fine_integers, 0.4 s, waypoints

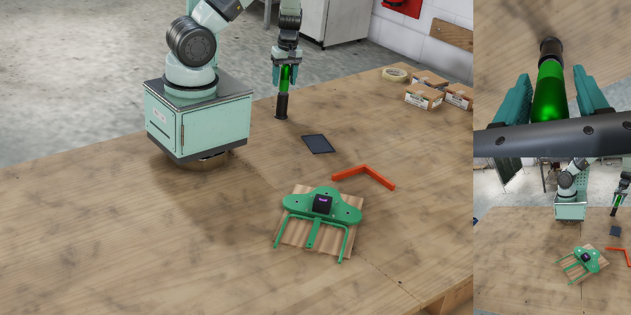R -80 395 897, 0 1 -100, -33 -94 0, 52. Camera 1353 -860 1736, -68 51 -52, 57 82 5
-7979,39536,89714,-30920,5284,86,5229

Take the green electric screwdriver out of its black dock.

-7989,39531,89739,-30923,5290,76,259
